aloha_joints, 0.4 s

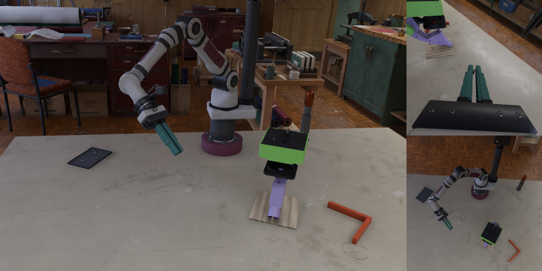R joints 49 39 86 32 83 35, 438 -218 209, 57 53 -63, 69 -72 2, 6. Camera 1390 -289 674, -91 14 -40, 14 99 3
[0.857, 0.689, 1.507, 0.564, 1.442, 0.609, 0.08]

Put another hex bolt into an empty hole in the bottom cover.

[0.722, 0.682, 1.531, 0.638, 1.618, 0.462, 0.00]
